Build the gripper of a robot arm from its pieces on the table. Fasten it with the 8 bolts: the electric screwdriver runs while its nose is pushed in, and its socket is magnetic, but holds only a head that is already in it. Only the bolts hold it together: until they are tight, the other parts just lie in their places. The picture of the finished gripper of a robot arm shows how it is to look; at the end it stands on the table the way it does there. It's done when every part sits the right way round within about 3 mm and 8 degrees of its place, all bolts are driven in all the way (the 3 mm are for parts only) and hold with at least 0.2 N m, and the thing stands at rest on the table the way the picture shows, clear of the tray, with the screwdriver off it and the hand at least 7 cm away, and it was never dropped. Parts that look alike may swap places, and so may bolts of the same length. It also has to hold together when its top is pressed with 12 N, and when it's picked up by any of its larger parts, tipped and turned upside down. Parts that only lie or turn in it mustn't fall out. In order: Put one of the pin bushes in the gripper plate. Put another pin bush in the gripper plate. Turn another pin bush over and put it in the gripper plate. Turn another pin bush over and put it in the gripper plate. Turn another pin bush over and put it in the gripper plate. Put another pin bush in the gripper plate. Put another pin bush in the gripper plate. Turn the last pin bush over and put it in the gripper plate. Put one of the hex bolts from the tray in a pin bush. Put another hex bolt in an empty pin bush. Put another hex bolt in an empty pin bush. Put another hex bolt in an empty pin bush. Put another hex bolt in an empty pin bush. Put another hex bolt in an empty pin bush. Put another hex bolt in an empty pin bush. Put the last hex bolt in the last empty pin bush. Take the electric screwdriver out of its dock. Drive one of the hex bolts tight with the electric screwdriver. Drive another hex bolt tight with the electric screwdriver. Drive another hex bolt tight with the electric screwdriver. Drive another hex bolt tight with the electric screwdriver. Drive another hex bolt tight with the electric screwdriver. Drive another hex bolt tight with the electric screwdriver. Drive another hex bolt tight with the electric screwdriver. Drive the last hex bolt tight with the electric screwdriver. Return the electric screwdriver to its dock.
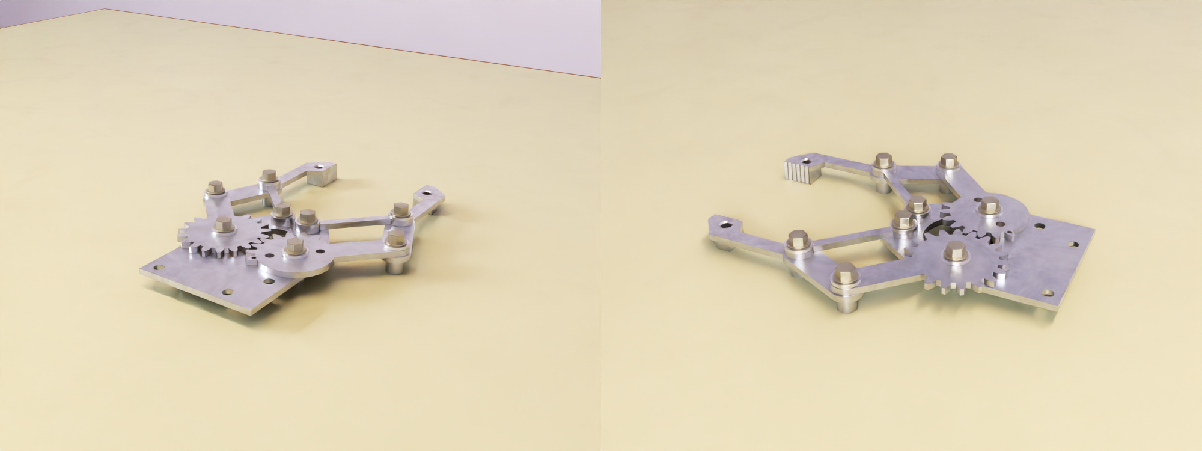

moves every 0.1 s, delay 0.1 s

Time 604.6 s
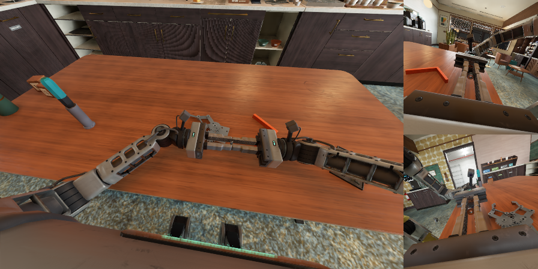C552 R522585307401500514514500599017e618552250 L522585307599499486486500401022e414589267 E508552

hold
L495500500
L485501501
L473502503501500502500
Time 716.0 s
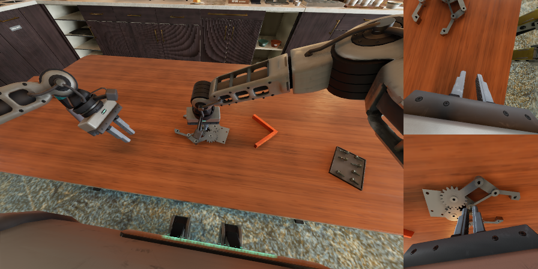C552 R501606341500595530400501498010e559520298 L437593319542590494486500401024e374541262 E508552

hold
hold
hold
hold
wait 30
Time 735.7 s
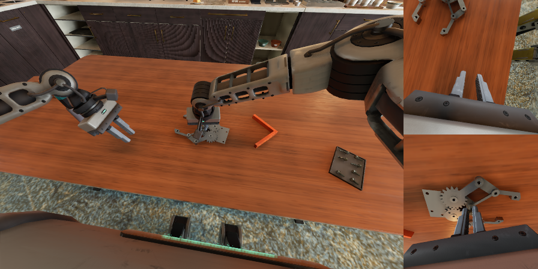C552 R501607341501595530400501499010e558521298 L437593319542590494486500401024e374541262 E508552

R500505500
R500503500
R500501500500500500515
R500500500500500500507
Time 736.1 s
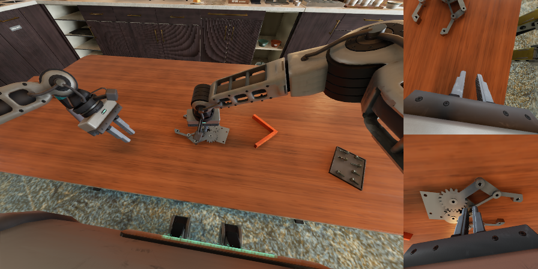C552 R501608341501595530400501499025e558522298 L437593319542590494486500401024e374541262 E508552

hold
hold
hold
R500491500
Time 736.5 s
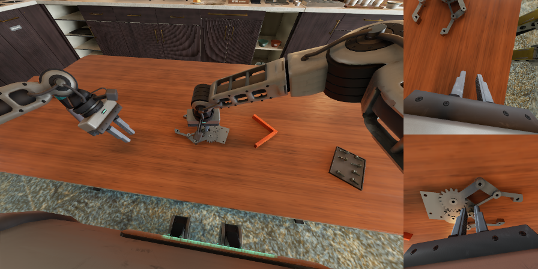C552 R501608341501595530400501499017e558522298 L437593319542590494486500401024e374541262 E508552

R501481499500500501503
R511476496498504504500
R523477493496509507500
R535485489494514511500
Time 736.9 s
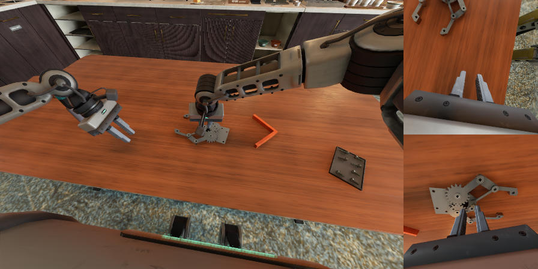C552 R507598338495596527401493508020e567516297 L437593319542590494486500401024e374541262 E508552

R543495486493518514500
R548501486492520515500
R549503486492520515500
R550503486492519516500e556507467
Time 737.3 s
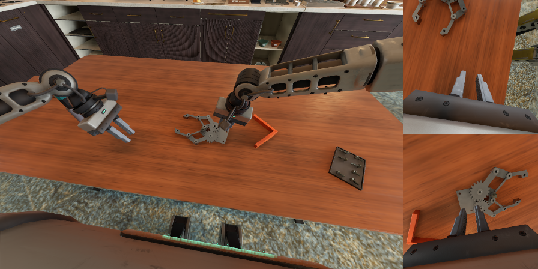C552 R528598332480596520411474538020e592517287 L437593319542590494486500401024e374541262 E508552

R550502487492519516500
R550501487492519515500
R550501486492519515500
R549499487492520515500
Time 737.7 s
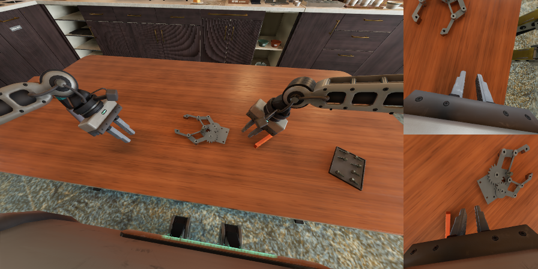C552 R547599327465592517431462561020e613522269 L437593319542590494486500401024e374541262 E508552

R549499487492520515500
R549499488492520515500
R549499488493519516500
R549500487493519516500
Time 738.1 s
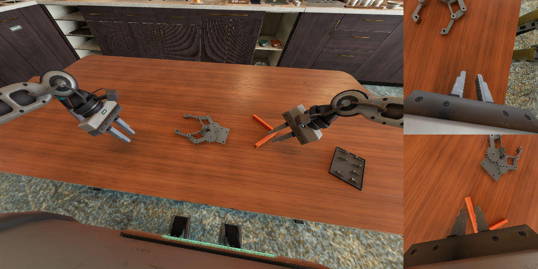C552 R571598320447582521467457584020e624527248 L437593319542590494486500401024e374541262 E508552

R549500486492519515500
R549500487492519515500
R549500489492520515500
R550499490492520515500
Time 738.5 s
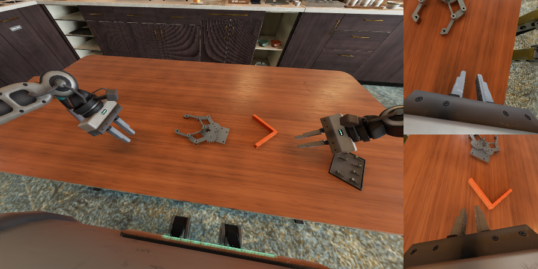C552 R590598316438573528499463593020e628530234 L437593319542590494486500401024e374541262 E508552

R550498491492519516500
R551499490493519516500
R551499490493520515500
R551498490492520515500
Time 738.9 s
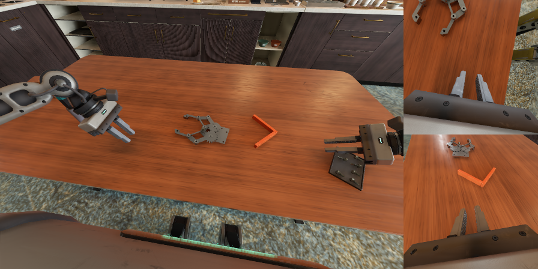C552 R613597311432561540534477591020e628531228 L437593319542590494486500401024e374541262 E508552

R551498491492519515500
R547503491493518514500e499505512
R541509491494516513500
R528515494496510508500
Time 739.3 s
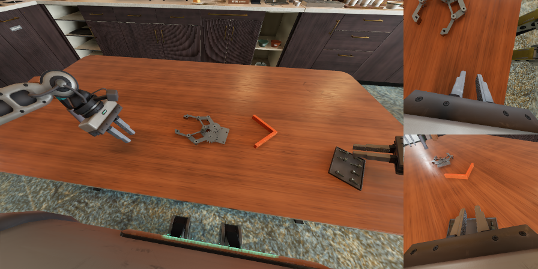C552 R635600306432550554562498579020e627535233 L437594319542590494486500401024e374541262 E508552

R513520497498505503500
R504517499
R501512499
R501508499500500500500
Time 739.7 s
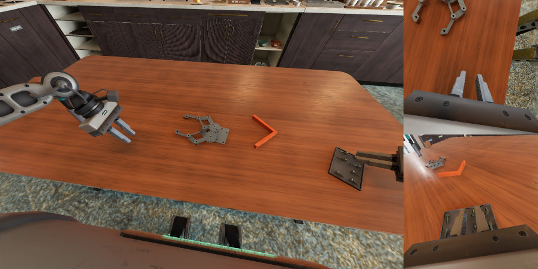C552 R637606306433550555564500577020e626540237 L437594319542590494486500401024e374541262 E508552

R501505499
hold
hold
hold
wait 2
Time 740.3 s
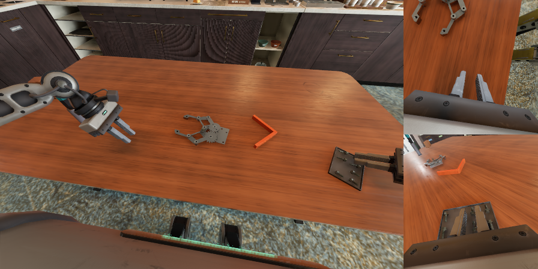C552 R637607305433550555564500577020e625541238 L437594319542590494486500401024e374541262 E508552

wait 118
R498503502
R495508504
R495510504
R496509503
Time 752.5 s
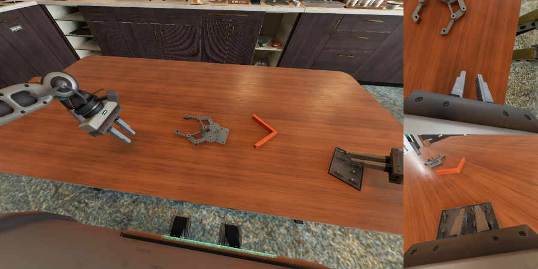C552 R635610307433550555564500577020e625543239 L437594319542590494486500401024e374541262 E508552

R498507502500501500500
R500506501
R500505500
R499503501
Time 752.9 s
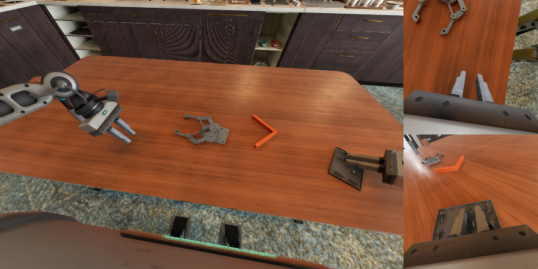C552 R635613307434550556564500577020e624545240 L437594319542590494486500401024e374541262 E508552

hold
R501501500
hold
hold
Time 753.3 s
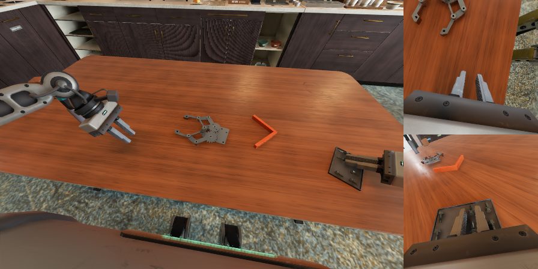C552 R635613307434550556564500577020e624545241 L437594319542590494486500401024e374541262 E508552

R500500500500500500480
hold
hold
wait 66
R499496500
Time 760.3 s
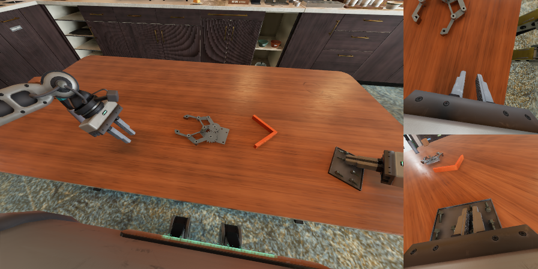C552 R635613307434550556564500577010e624545241 L437594319542590494486500401024e374541262 E508552

R498487500
R497476502499501500500
R493465507497503501500
R486461513495505501500
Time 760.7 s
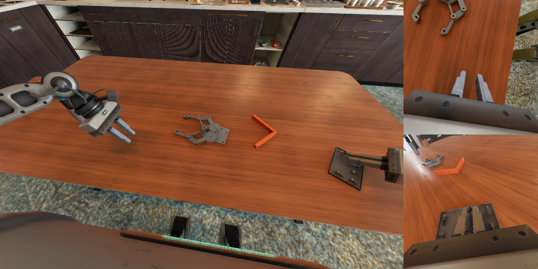C552 R634606308434550556565501576010e627537234 L437594319542590494486500401024e374541262 E508552

R479465522491509501500
R473471529488512502500
R469475532487514502500
R467477532487515502500
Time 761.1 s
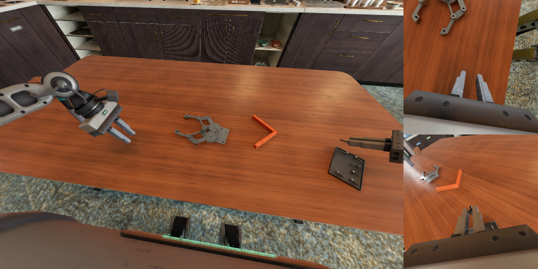C552 R624591318441557557575513565010e628530227 L437594319542590494486500401024e374541262 E508552

R467478531487515502500
R468479531486515502500
R469479531486515502500e497487523
R468478531486515502500 Le500503500
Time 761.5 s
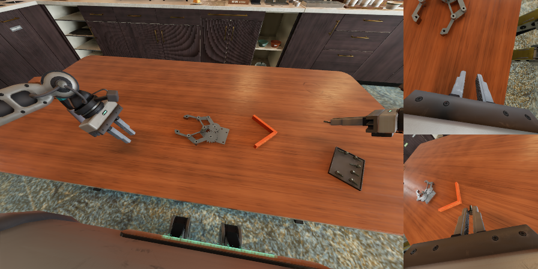C552 R608582334453569555588527539010e628527233 L437595319542590494486500401024e374542262 E508552

R467478529486515502500e493480533
R465481527485516502500 Le499504500
R461483526485517502500e484470540
R457492523483518503500
